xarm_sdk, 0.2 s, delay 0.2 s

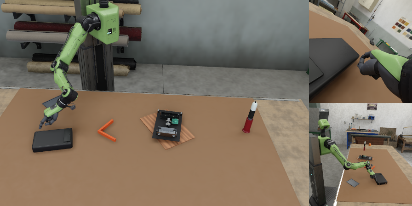R 386 -648 793, -6 -19 -98, -24 -95 20, 0, tips 33 78 94, 29 110 122, 5 40 64, -10 38 58. Base. Camera 1717 -1103 1953, -57 56 -60, 68 74 4
arm.set_servo_cartesian([386.3, -647.6, 793.4, 168.7, 0.7, -14.5])
arm.set_gripper_position(0)
arm.move_thumb(32.6, 78.2, 94.5)
arm.move_index(28.5, 110.0, 121.5)
arm.move_middle(5.3, 40.3, 64.0)
arm.move_ring(-9.7, 37.9, 58.3)
base.move(0.0, 0.0, 0.0)

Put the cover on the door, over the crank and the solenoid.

arm.set_servo_cartesian([384.5, -646.4, 774.0, 169.3, 0.5, -12.9])
arm.move_thumb(32.6, 77.5, 95.0)
arm.move_index(28.3, 109.2, 121.4)
arm.move_middle(5.2, 40.7, 64.2)
arm.move_ring(-9.8, 38.1, 58.8)
